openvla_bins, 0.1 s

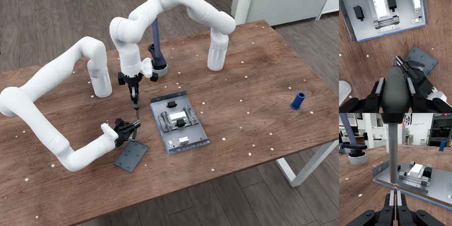R -154 55 1249, 67 -43 61, 73 55 -41, 2. L -139 -70 1120, 0 63 78, 9 78 -62, 34. Camera 1096, 1 -62 -78

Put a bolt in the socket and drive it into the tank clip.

128 128 128 128 128 128 0 129 129 130 128 128 128 1
